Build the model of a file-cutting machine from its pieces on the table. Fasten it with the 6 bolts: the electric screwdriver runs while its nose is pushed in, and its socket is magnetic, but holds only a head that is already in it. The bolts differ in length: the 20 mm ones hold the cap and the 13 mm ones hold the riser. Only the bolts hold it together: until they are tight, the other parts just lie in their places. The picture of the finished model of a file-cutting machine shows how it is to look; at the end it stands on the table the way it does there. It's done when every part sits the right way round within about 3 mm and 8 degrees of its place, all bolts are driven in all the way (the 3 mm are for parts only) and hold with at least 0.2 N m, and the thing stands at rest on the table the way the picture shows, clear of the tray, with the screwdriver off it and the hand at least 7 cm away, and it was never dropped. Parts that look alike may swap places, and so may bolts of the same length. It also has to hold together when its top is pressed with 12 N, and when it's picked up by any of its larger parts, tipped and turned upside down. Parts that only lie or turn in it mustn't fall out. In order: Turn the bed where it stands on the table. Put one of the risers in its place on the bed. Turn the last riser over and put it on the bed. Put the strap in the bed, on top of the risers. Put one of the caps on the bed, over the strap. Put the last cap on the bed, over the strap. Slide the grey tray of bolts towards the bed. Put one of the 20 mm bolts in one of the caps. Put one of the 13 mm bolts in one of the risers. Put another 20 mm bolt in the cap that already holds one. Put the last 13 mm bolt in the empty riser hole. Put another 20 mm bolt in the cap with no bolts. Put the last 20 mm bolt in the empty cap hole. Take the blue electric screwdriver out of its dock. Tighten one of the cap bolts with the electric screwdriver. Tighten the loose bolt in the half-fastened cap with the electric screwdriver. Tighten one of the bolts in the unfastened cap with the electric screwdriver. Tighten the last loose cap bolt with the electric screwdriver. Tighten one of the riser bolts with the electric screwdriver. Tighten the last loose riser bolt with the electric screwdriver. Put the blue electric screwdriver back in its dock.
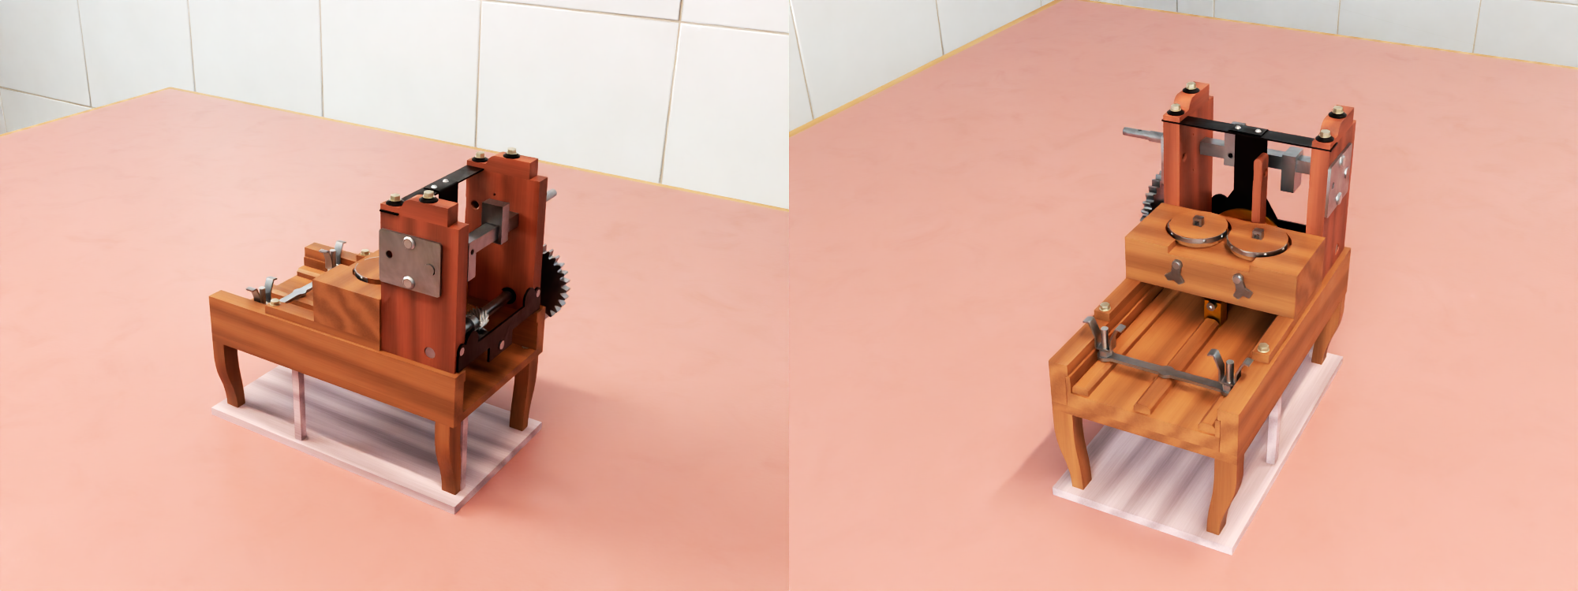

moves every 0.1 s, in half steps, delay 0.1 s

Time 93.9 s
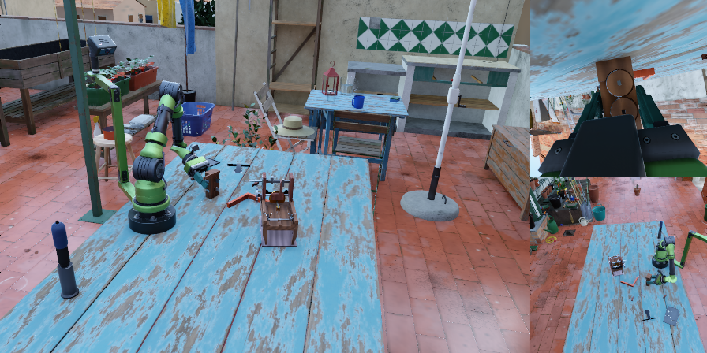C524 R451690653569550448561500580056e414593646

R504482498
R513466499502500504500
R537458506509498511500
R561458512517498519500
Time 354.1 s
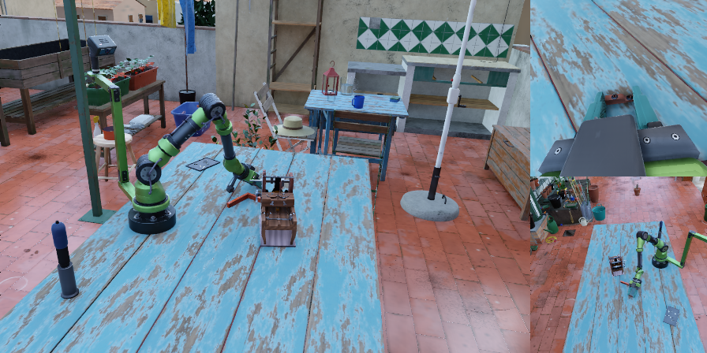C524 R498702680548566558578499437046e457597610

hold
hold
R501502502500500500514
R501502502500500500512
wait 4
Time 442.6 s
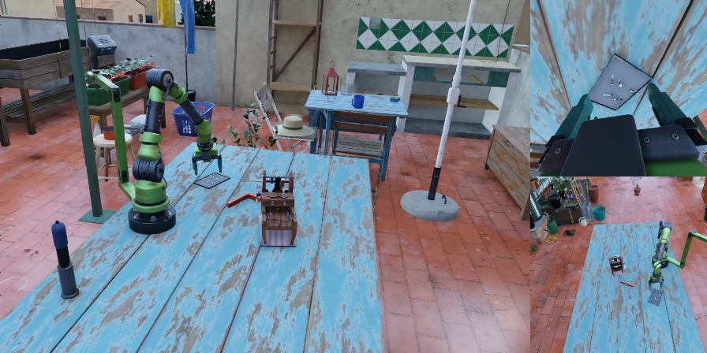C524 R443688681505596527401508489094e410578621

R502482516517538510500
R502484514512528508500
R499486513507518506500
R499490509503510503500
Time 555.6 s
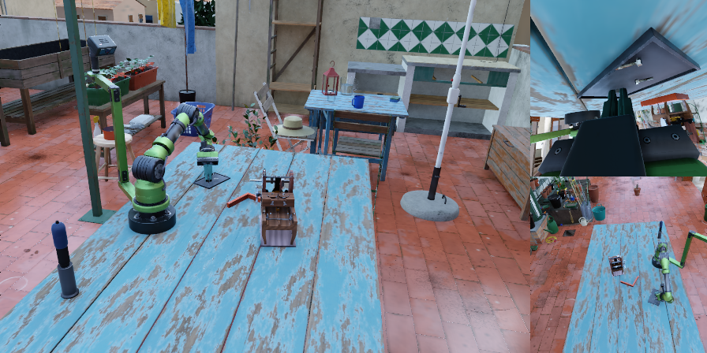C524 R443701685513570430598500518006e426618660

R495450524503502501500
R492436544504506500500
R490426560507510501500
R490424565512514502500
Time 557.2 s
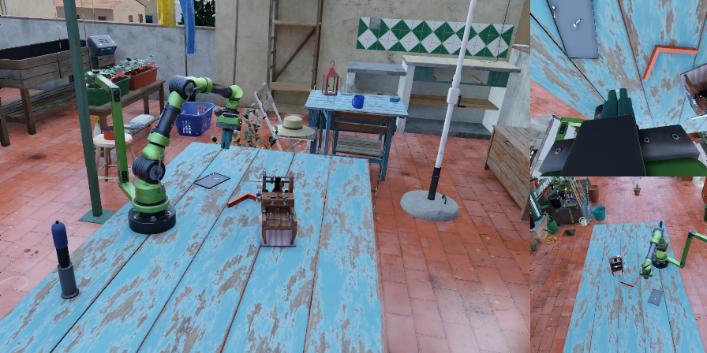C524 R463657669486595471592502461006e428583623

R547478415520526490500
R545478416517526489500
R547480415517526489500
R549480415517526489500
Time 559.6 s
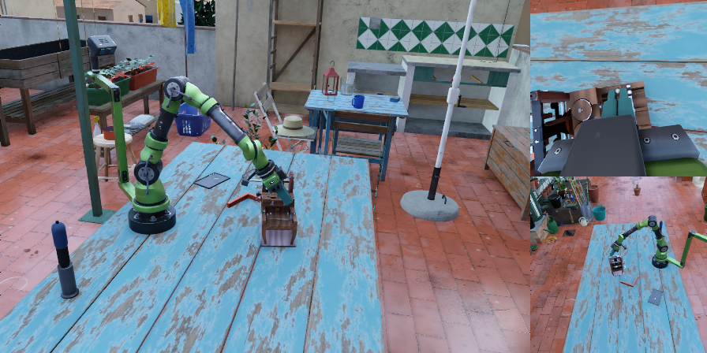C524 R527670575557582506504504400006e433579593

R502524506
R499510503500500500500
hold
R501500502
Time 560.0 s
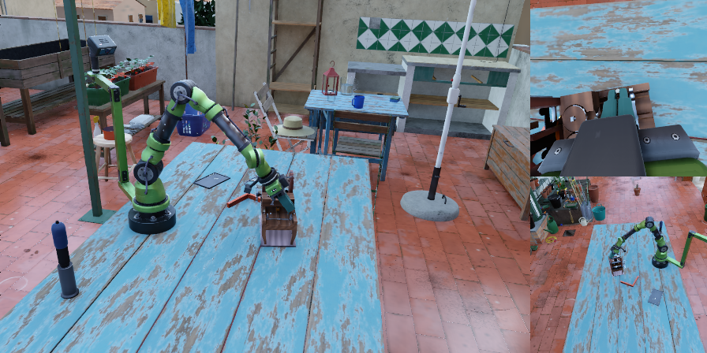C524 R528675575557582506504504400006e437581591

hold
hold
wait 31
R500502500499504498500
R500502500499508498500
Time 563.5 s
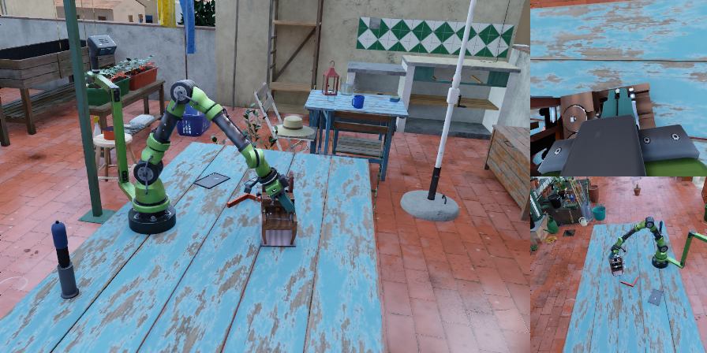C524 R528675576558582506504504400006e437581592

R501502502497508499500
R501502502497506499500
R500502500497504499500
R498502501497502499500
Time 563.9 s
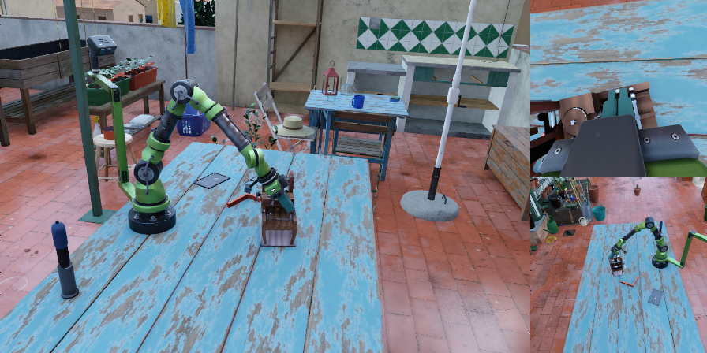C524 R528676576559581501498503400006e437580593

hold
hold
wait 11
R502500499500498500500
R502500499503492501500
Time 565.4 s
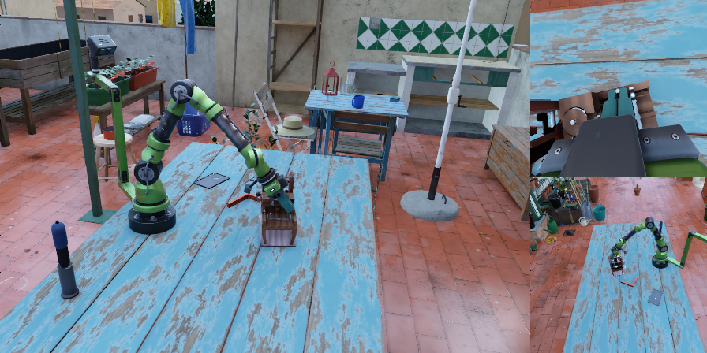C524 R528676576559581500498502400006e437580593

R499500498504488500500
R499500498504490498500
R500500500504490498500
R500500500504492498500
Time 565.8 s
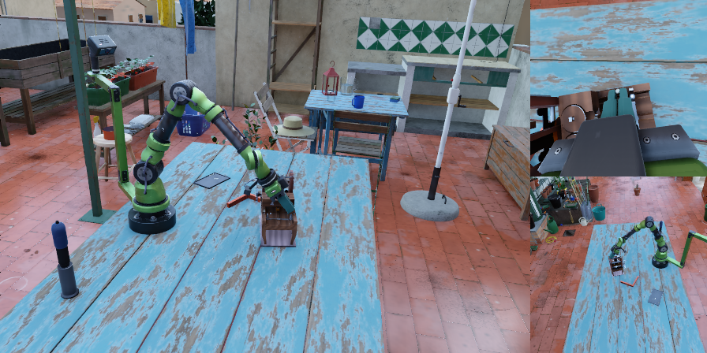C524 R528676576559580507506504400006e437581590

R500502500502494499500
R500504500
R500506500
R500506500
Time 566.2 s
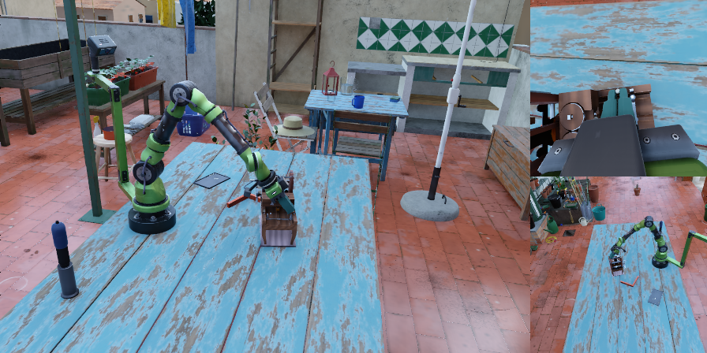C524 R528677576559580510509506401006e437581588

R500504500
hold
hold
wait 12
R500504500
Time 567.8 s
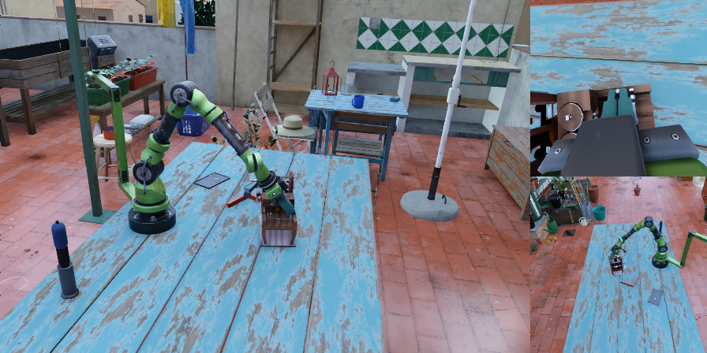C524 R528677576559580510509505401006e438581588

R500508500
R500508500
R498506501
hold
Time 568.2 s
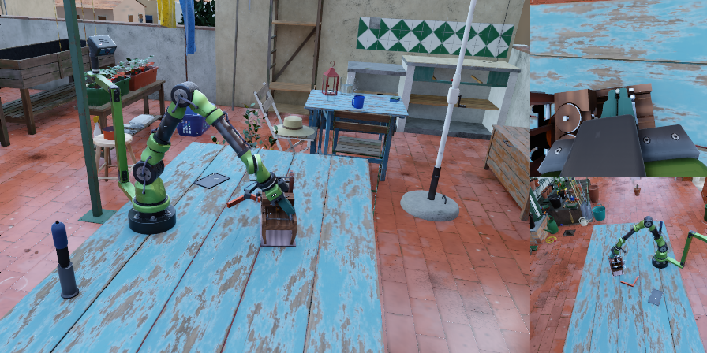C524 R528679576559580510509505401006e438581587

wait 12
R500502500
R500500500501500502514
R500500500501500502505
hold
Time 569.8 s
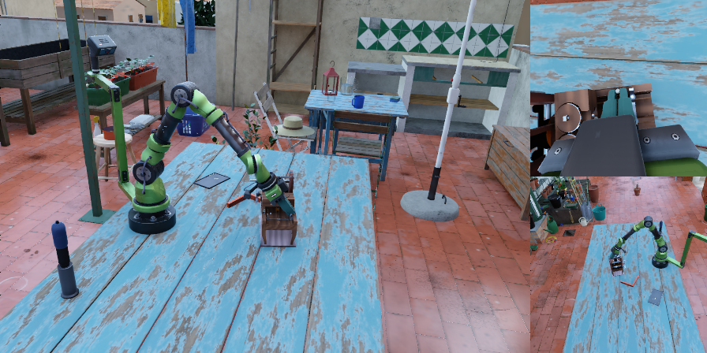C524 R528679576559580510509506401006e438581587

hold
hold
hold
hold
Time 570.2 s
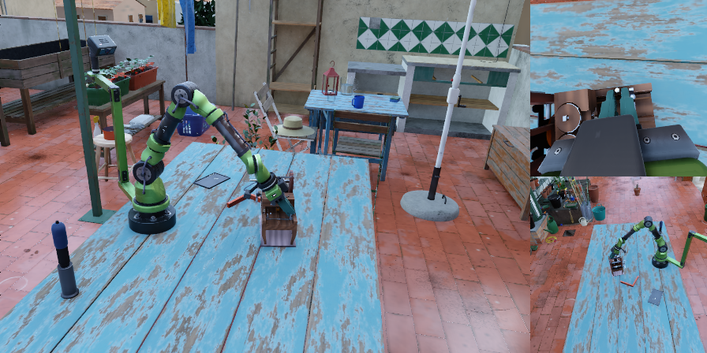C524 R528679576559580510509506401011e438582587

hold
hold
hold
hold
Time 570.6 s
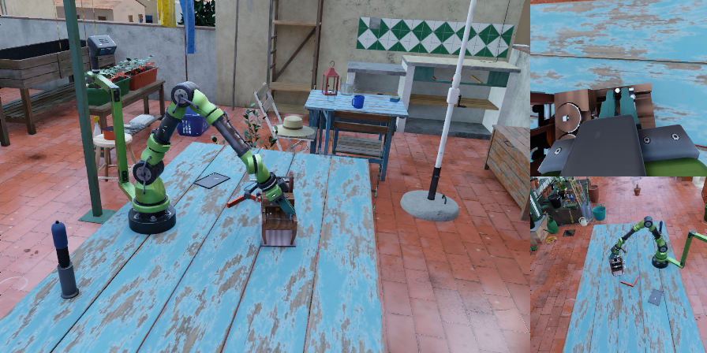C524 R528679576559580510509506401011e438582587

hold
hold
hold
hold
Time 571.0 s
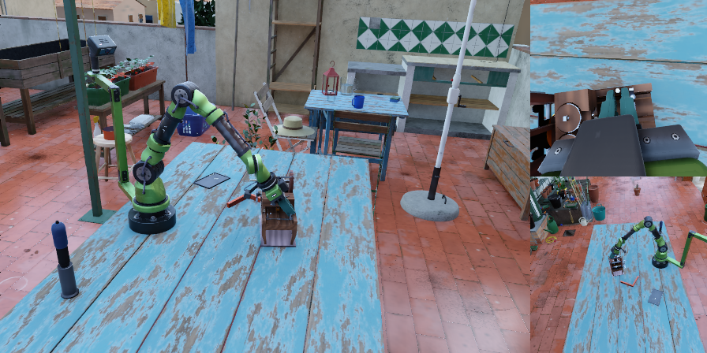C524 R528679576559580510509506401011e438582587

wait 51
R496488500
R491470499
R479452496
R465436493498500501519
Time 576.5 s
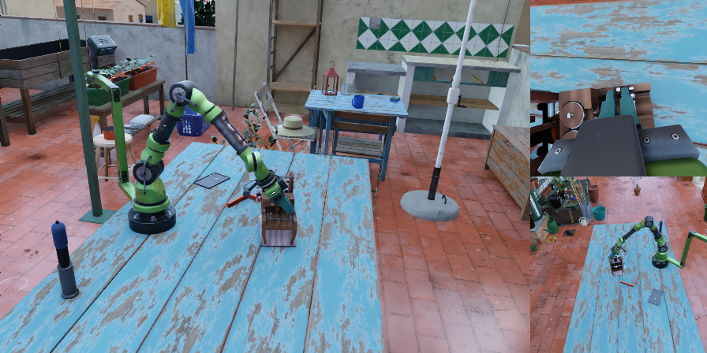C524 R527675575559580510509506401011e436580588

R452426489499500503500
R445422488500500506500
R438424497499500509500
R436426513498500510500
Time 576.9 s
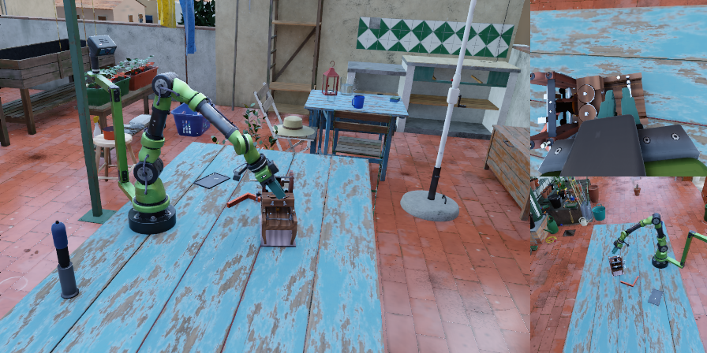C524 R517660574557581510509505401021e421575591

R440438538498500512500
R444456562499500513500
R449474582498500512500
R456486592498500512500
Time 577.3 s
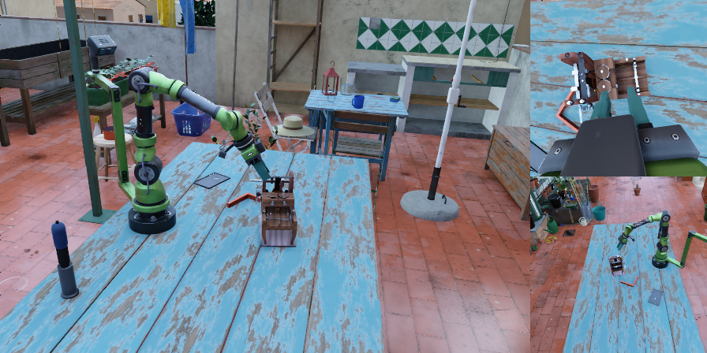C524 R504646581551586509509505400030e403572592

R462496596498500512500
R468504595498500512500
R471508597498500512500
R470508599498500512500
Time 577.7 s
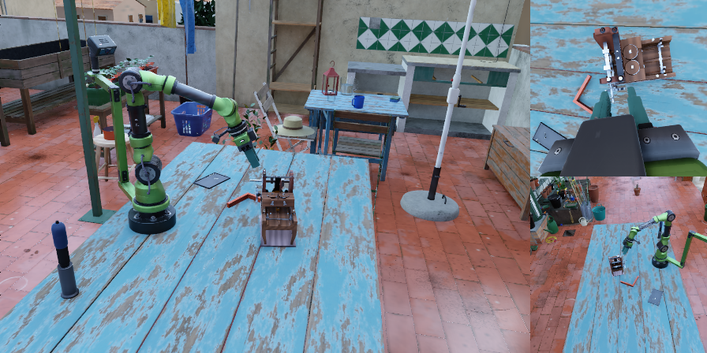C524 R495645602543590507508504400030e396573592

R470510599498500512500
R466512596500500511500
R463512593500500511500
R464514591500500511500
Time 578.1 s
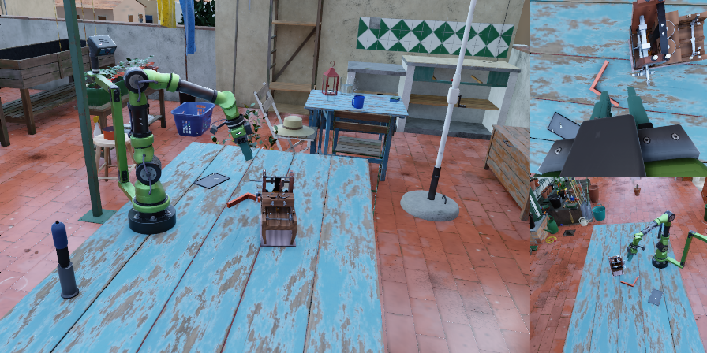C524 R489647624536593505507503400030e398573594

R462512591500500511500
R458512593498500512500
R455512590498498512500
R452512587500498511500
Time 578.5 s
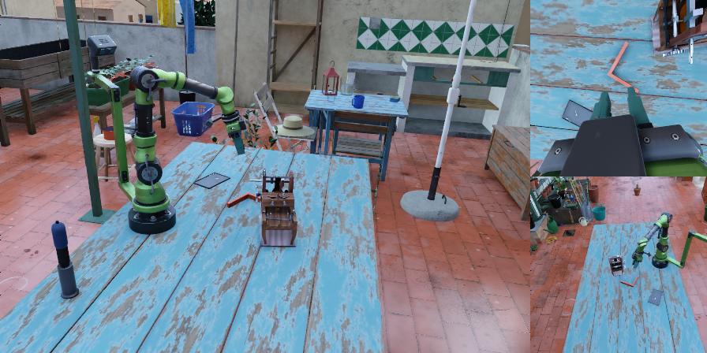C524 R480650645528596504507502400030e405573597

R447512587500500511500
R446512585498500512500
R445512581498500512500
R442514580500500511500
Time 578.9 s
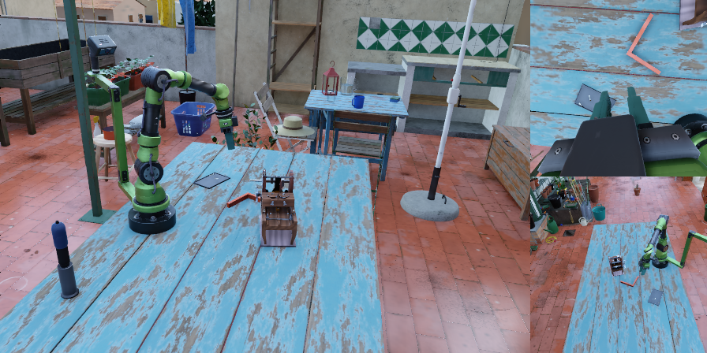C524 R468652664519598503507502400030e413574603

R442520580500500511500
R443528578498500512500
R446540572498500512500e542524550
R450552568499500509500
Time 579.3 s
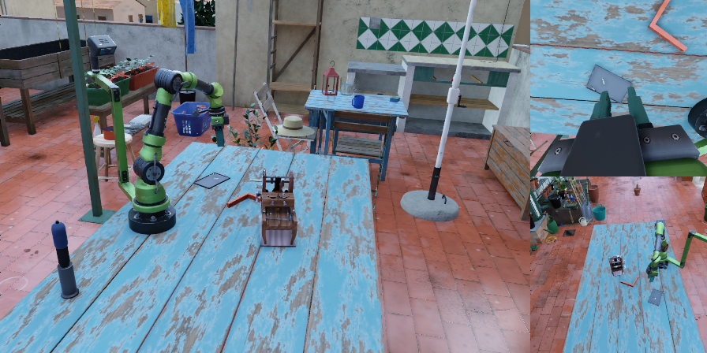C524 R456657682511599501506501400030e421577612

R458568556500500511500
R469584541500500511500
R483596522499500509500
R492600506499500509500
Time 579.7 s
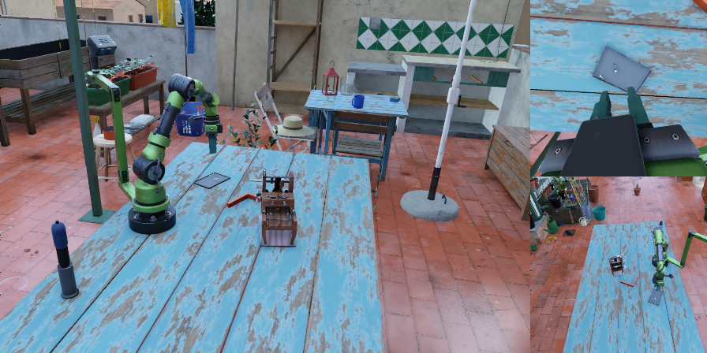C524 R447672694503600500506500400030e430584624

R496596500500500506500
R499588498e530534526
R500568500
R501544502
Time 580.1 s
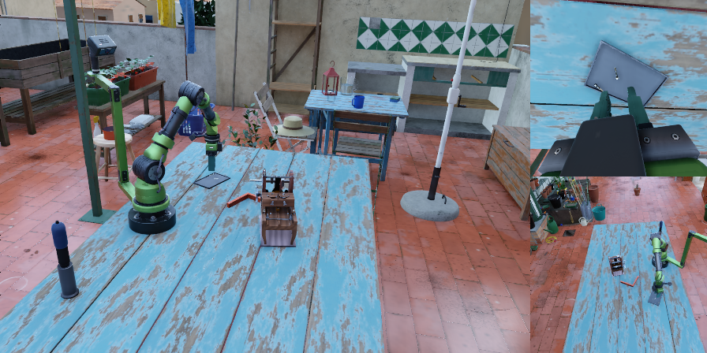C524 R445693695498600499506500400030e437592632

R500522500
R500508500
hold
hold
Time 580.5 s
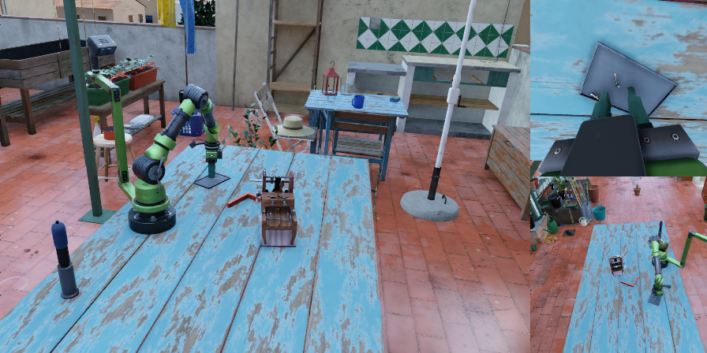C524 R445700695498600500506500400030e438595634

hold
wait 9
R500500500501500502484
R500504500
R500508500
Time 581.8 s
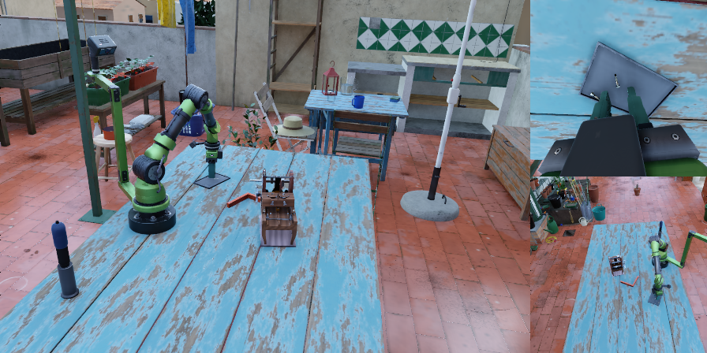C524 R445700695498600500506500400030e439595634

R502510499499498498500
R502512499
R502514499
R502514499
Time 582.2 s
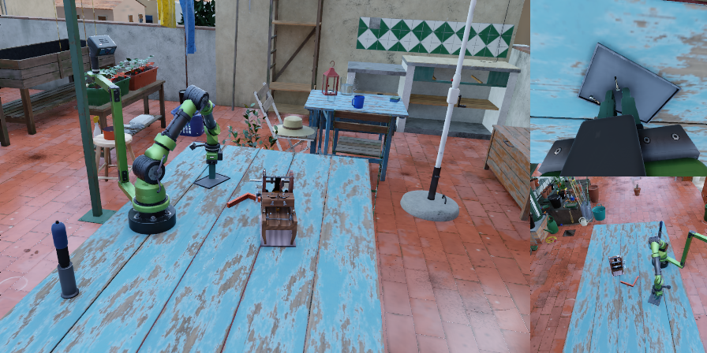C524 R446702695499600500507500400014e439595635

R500510500
hold
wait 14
R498502501501500502486
hold
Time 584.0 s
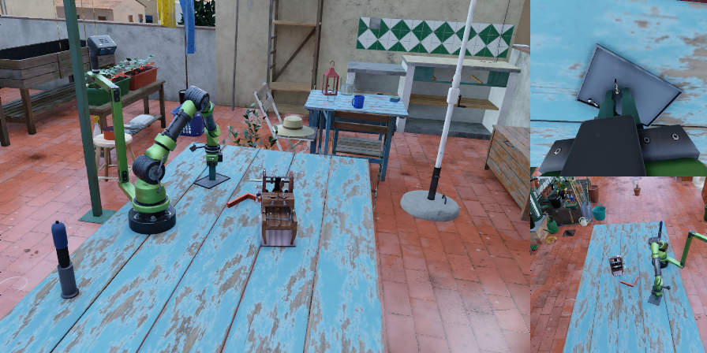C524 R446703695499600500507500400014e439596636

hold
hold
hold
R500502500500500500500
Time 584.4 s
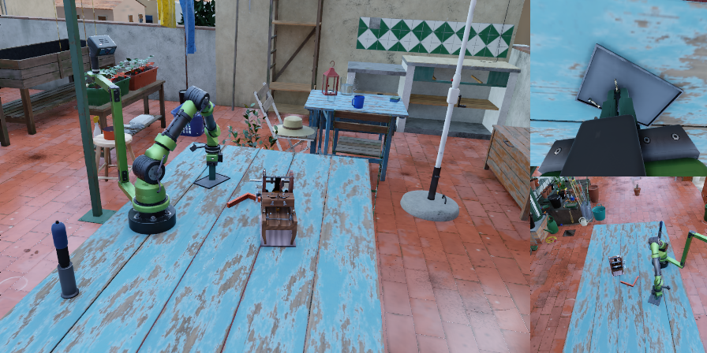C524 R446703695498600500507500400006e439596636

hold
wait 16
R501498497
R505482496
R514462492501502502500
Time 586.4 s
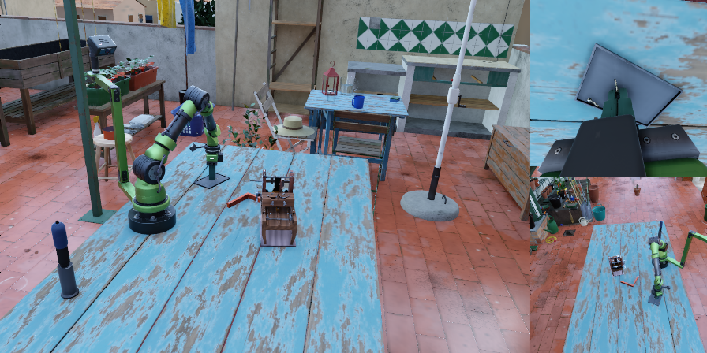C524 R446703695498600500507500400006e439596636

R532448483500506504500
R547440472500510511500
R555436464499520520500
R557436461500528526500
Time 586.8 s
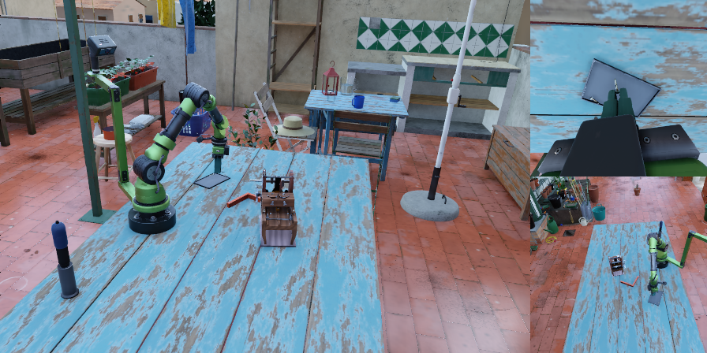C524 R454691690492600501501501400006e440592628

R560438462503530529500
R561442464504532531500
R561442464506532530500
R561442464508532529500
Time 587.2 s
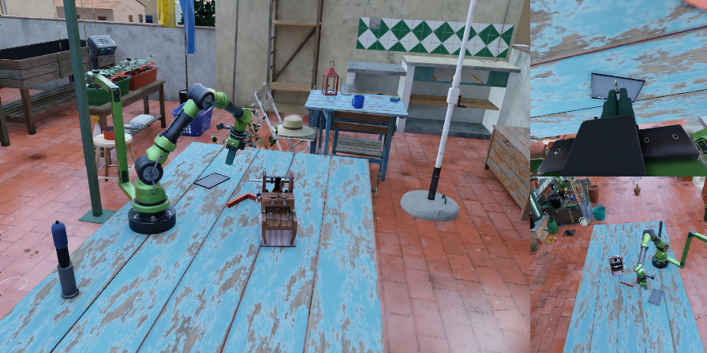C524 R467677682471595508476501403006e446590618

R562442461510534528500e531510455
R561444460512534530500
R560444456516534528500
R558446452515532526500
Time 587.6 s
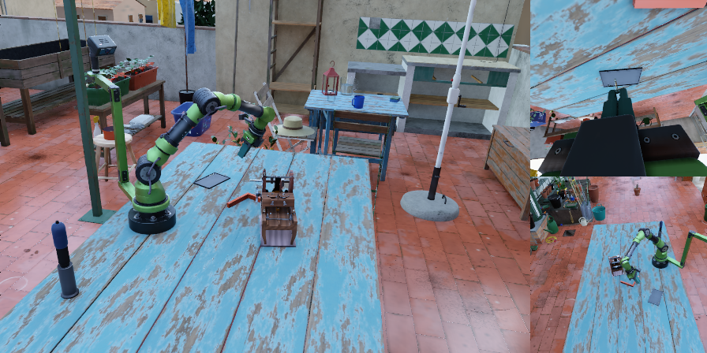C524 R481664673455585526452502412006e452592608

R558448448517532525500
R560450445521534524500
R560452441523534523500
R559458434522534521500
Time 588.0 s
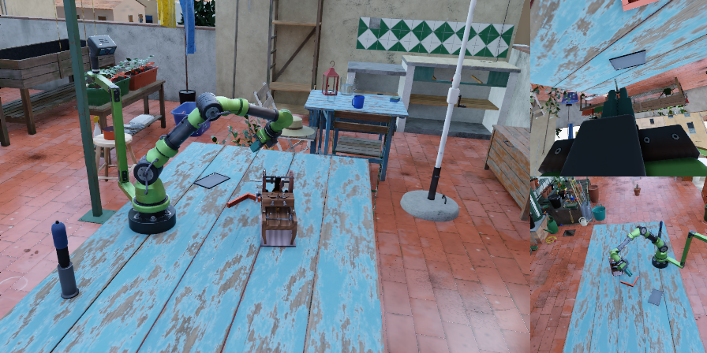C524 R494652661450571550431502428006e456594597

R558466431524534521500
R554472428525532520500
R551476425527532517500
R548480422528534515500
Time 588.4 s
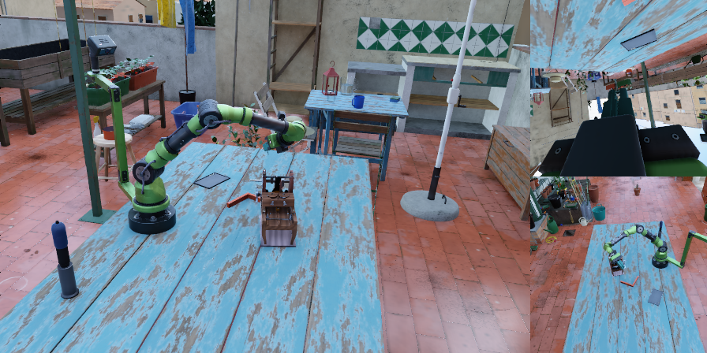C524 R506644645457551574414502449006e458596585

R546488418529534512500e497508460
R547492414529534512500e501508476
R548494413530534509500e504512479
R548496411531534507500e509518479
